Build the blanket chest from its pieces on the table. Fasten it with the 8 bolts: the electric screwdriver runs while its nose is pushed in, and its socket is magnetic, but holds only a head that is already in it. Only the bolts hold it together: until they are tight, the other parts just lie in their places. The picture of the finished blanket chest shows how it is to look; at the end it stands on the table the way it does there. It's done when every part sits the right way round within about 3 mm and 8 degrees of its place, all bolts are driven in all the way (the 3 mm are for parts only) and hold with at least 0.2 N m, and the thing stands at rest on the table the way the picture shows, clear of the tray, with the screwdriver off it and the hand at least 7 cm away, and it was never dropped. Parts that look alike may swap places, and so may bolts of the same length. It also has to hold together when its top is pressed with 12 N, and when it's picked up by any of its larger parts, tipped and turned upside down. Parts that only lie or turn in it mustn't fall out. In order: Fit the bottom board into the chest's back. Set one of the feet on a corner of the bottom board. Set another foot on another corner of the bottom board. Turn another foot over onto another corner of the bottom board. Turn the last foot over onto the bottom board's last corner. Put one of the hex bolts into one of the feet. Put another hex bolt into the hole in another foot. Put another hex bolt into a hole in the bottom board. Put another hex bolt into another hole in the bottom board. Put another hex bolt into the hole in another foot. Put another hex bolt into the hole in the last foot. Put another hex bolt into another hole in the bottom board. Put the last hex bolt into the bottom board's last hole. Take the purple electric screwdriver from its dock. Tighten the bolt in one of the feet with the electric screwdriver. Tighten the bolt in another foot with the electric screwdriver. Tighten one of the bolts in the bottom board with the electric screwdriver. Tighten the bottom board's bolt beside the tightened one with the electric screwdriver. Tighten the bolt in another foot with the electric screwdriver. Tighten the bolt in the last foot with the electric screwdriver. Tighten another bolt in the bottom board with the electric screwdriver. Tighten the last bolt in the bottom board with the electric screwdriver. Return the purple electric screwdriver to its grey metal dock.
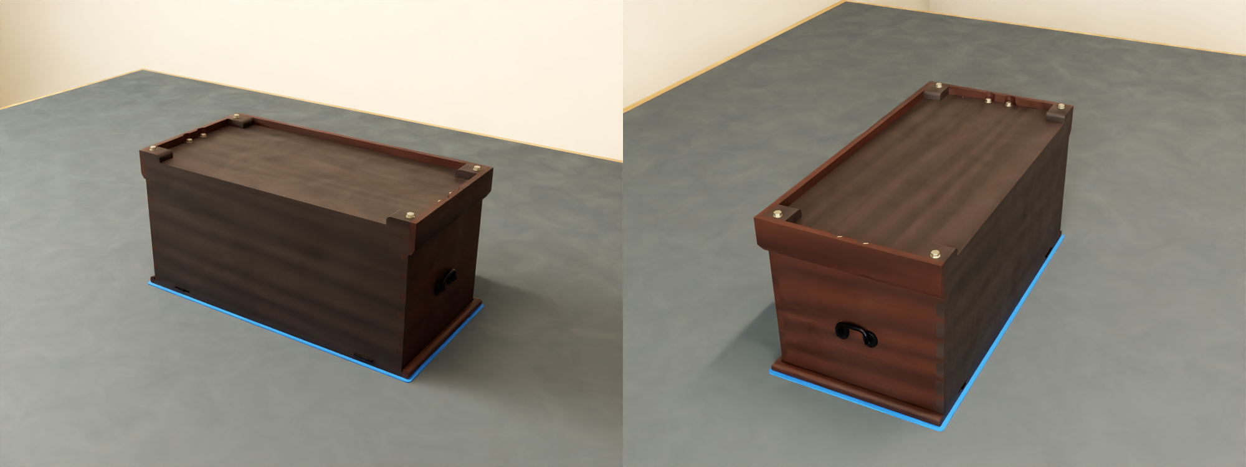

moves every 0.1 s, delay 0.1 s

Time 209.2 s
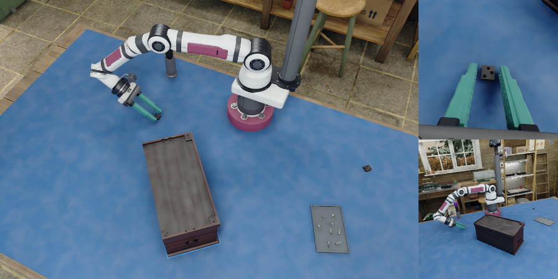C555 R455768458574560471464500407031

hold
hold
hold
hold
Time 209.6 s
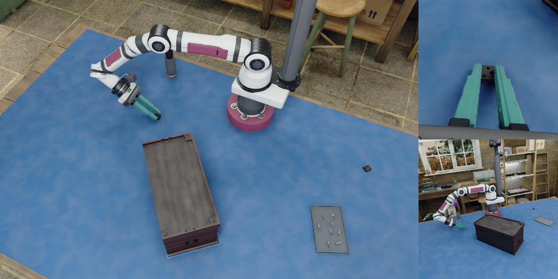C555 R455768458574560471464500407018

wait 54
R500494500
R500485500
R498476496502501502500
R497467490504502505500
R496463482509504510500
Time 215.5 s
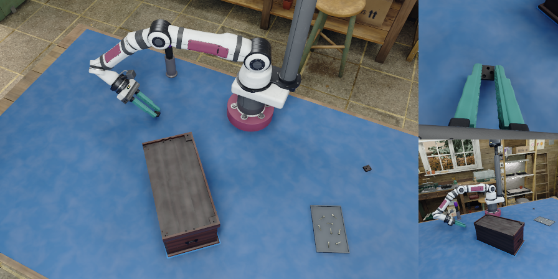C555 R455761457572563472463501407018

R494463475514507516500
R494465470517509519500
R494468465517510521500
R495471462517509521500
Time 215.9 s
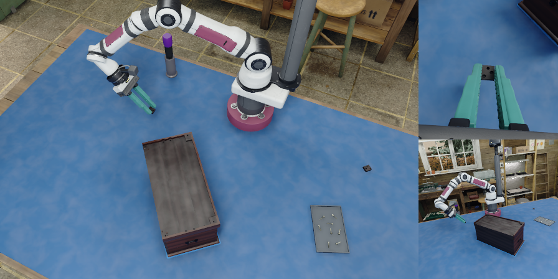C555 R453745446551584481452510413018

R496473461517509520500
R497476461516509519500
R499479461515508518500
R501482462514508518500
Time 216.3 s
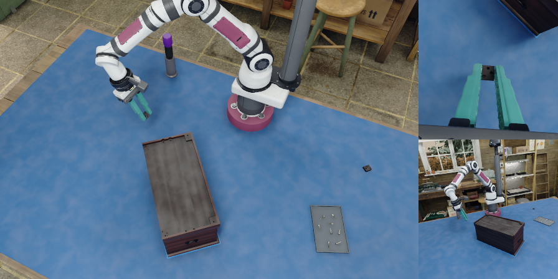C555 R451734430522597500438515423018

R503483463514508518500
R506484462514508518500
R507485461515508519500
R509488460516508519500
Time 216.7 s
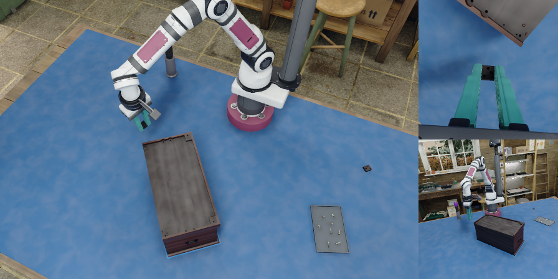C555 R453727414496598521426511434018

R511492460516509519500
R512495464514508518500
R512499470512507516500
R510504476509505512500
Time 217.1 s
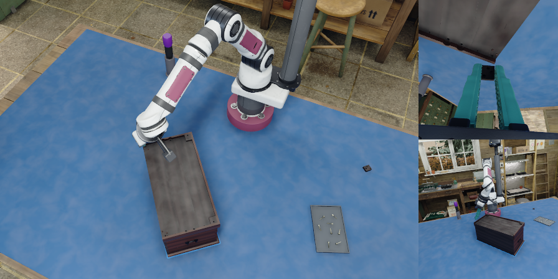C555 R458723398474586544416503446018

R508509482506503507500
R505511490
R502511496
R500508499
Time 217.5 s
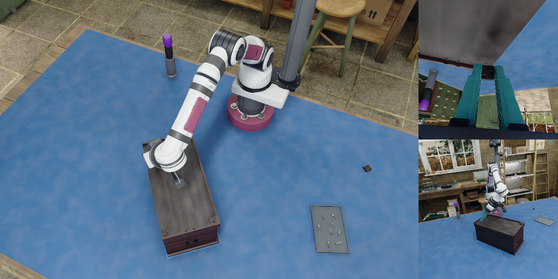C555 R461726392468579552414499449018

R500504500
hold
hold
hold
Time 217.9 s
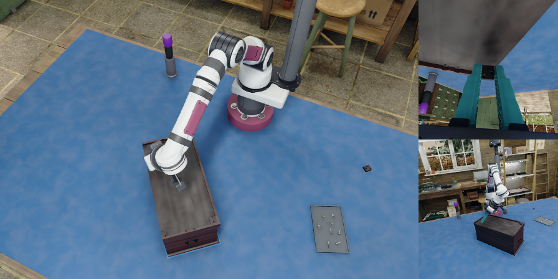C555 R461728392469580552414499449018

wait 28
R500501500
R501504500
R501506500
R501506500
R500505499
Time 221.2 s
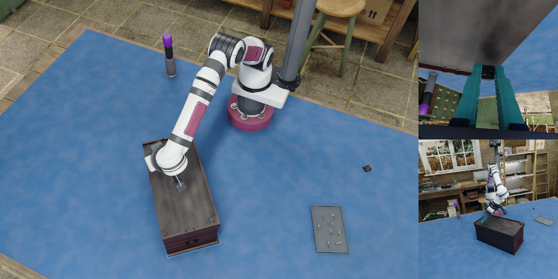C555 R461730392469580552414499449018

R500504499
R500503500
R500502500
hold
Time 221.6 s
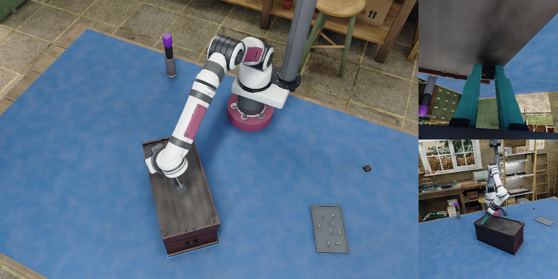C555 R461731391469580552414499449018

R500501500
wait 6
R500500500500500500515
R500500500500500500513
hold
hold
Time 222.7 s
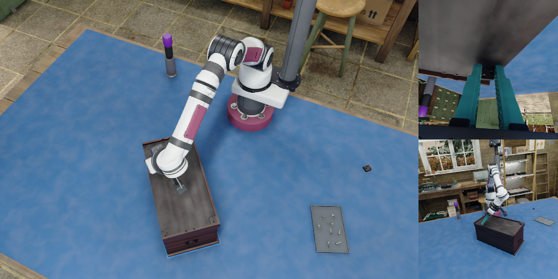C555 R461732391469580552414499449027

hold
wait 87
R500495500
R501488500
R500486500493500496500
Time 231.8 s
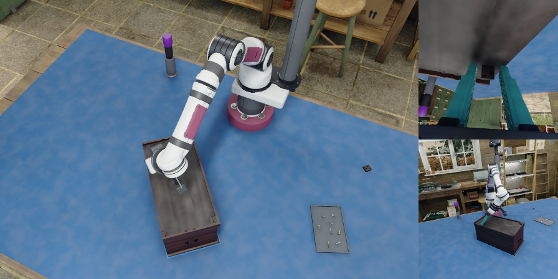C555 R461730391469580552414499449031

R499489500483500490500
R499492500476500486500
R499494500474500485500
R499495501474500484500
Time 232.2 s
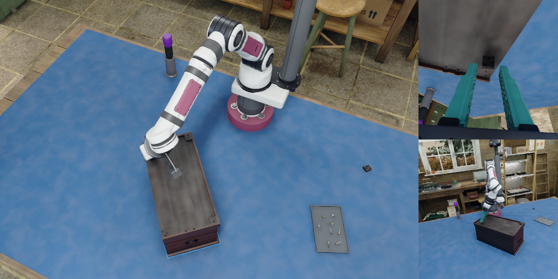C555 R461726391482594529414499449031

R499495501474500484500
R500495501474501484500
R500495501474501484500
R500496501474500484500
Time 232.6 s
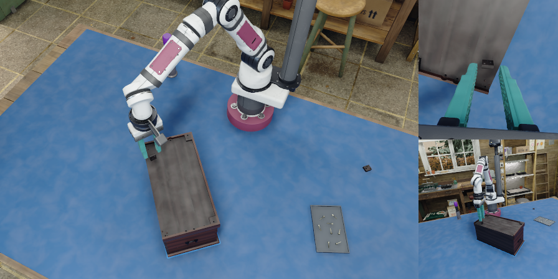C555 R461725392506599491414500449031

R500497501474500484500
R500497501474500484500
R499497501473500484500
R498499502475500486500
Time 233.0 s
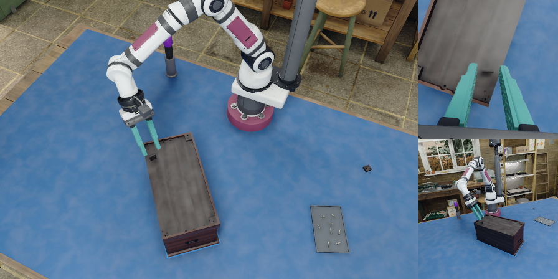C555 R461723392528584454414501449031

R498502504480500489500
R499505504487500493500
R500509502494500496500
R500508500
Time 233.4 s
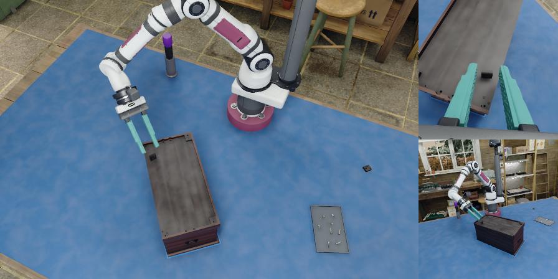C555 R460724393538566435414500449031

R500504500
hold
hold
hold
hold
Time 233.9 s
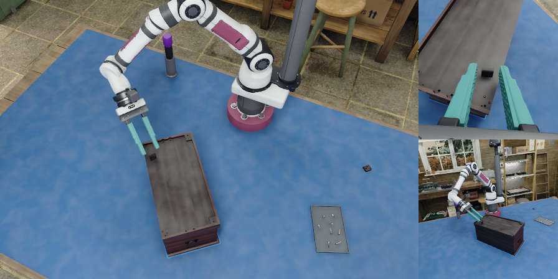C555 R461726393539564434414501449031

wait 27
R500501500
R500504500
R499508500
R499510500
R500509501
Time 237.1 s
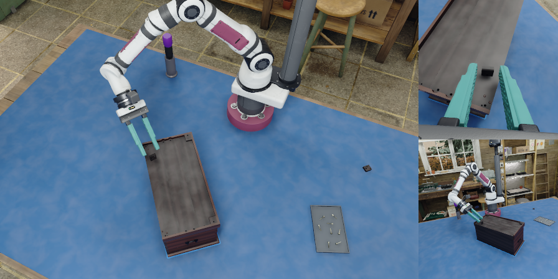C555 R460728393539564434414501449031

R500508501
R500507500
R500505500
R500503500
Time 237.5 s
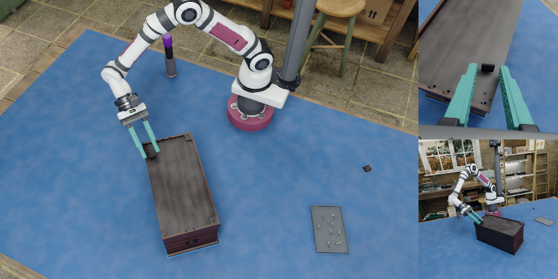C555 R460732393539564434414500449031

R500502500
R500502500
hold
hold
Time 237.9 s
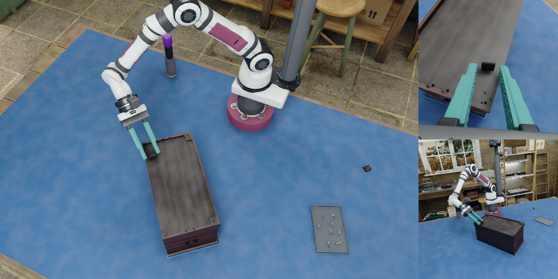C555 R460732393539564434414501449031

R500500500500500500469
hold
hold
hold
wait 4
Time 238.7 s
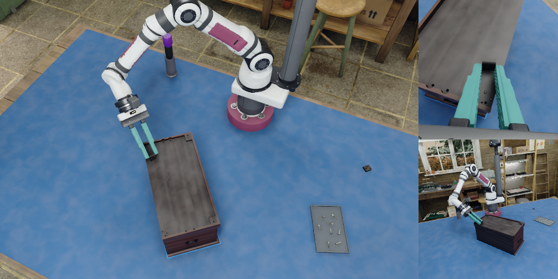C555 R460732393539564434414501449018

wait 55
R500499500
R499494500
R499489500501500500500
R498489502509501503500
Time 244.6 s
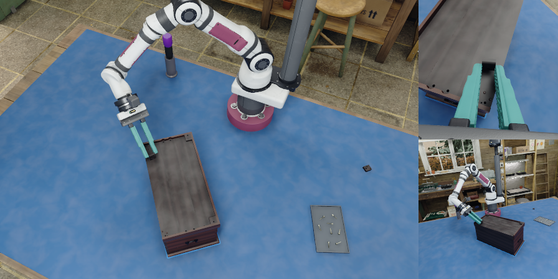C555 R460730393539565435414501449018

R498492504519503508500
R497495505526503511500
R497496505528504511500
R497497505528504511500
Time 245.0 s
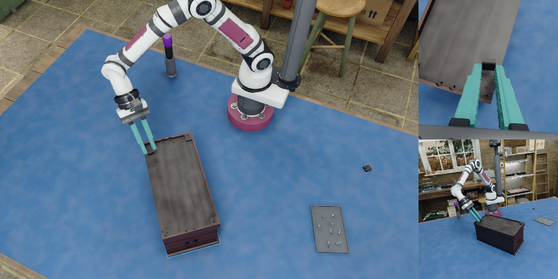C555 R459728395526588460411505454018

R496497505528504512500
R496497505528504512500
R496497506528504512500
R496498506528504512500
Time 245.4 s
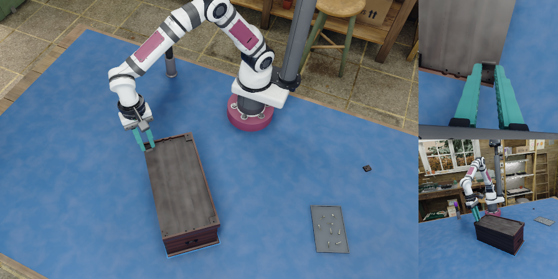C555 R457726398508600498408507462018

R496499506529504512500
R497499506529504511500
R497499506528504511500
R496501506528504512500
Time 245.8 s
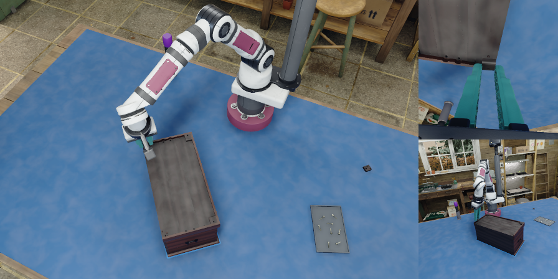C555 R456725401492592539404504471018

R496502506527504511500
R498506505518502507500
R499510503
R500508501
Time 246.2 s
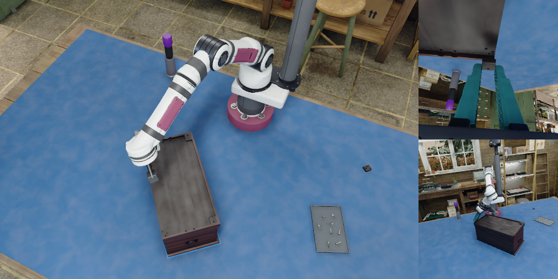C555 R454727403484577562403501475018

R500504500500500500500
R500501500
hold
hold
hold
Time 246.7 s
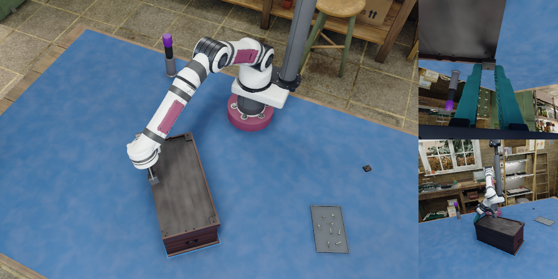C555 R454728403484577562403501475018

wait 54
R500502500
R501504500
R501505500
R500504500
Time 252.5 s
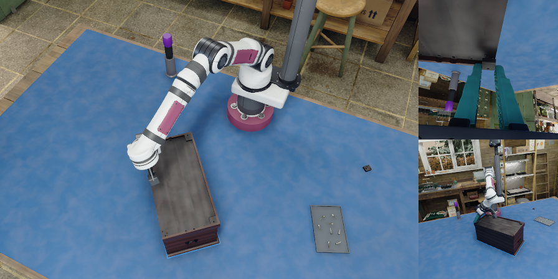C555 R455729403484577562403501475018

hold
R500501500
R500501501
R499501501
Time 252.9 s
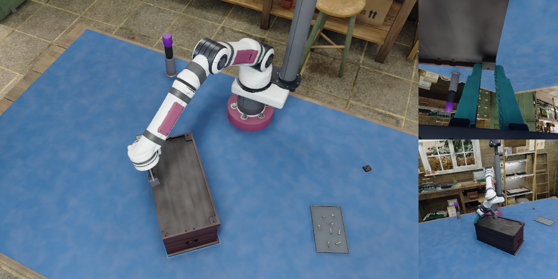C555 R455730403484577562403501475018

R499501500
R500501500
R501501500
R501501500
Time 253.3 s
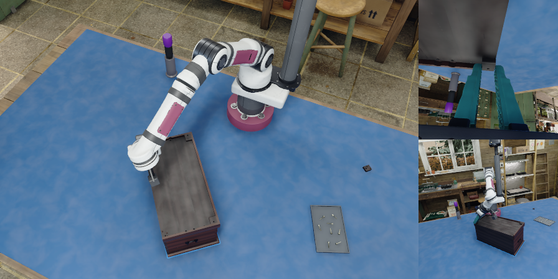C555 R455730403484577562403500475018

R500501500
R500502500
hold
hold
